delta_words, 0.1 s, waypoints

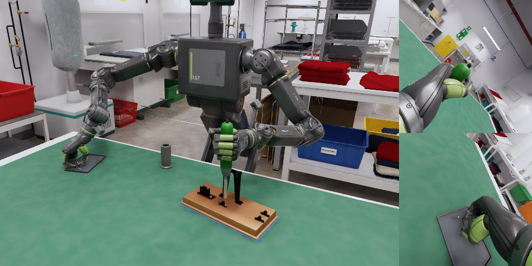R -466 564 1085, 0 100 -1, -87 -1 -49, 0, tips 17 39 105, 19 52 107, 7 43 70, -10 40 62, -21 39 56. L 17 317 788, -98 -7 -16, -17 13 98, 0, tips 35 -63 103, 20 -36 71, 6 -35 70, -9 -30 65, -22 -29 64. Base. Camera 562, 0 36 93, 100 -1 0

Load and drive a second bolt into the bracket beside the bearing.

R right 1 down 3 away 1 tipaway 0t500502499i500497499m500500497r500500498l501501499 L right 0 tipright 1t499498499i501493484m501490485r499486489l499490484 B500500500
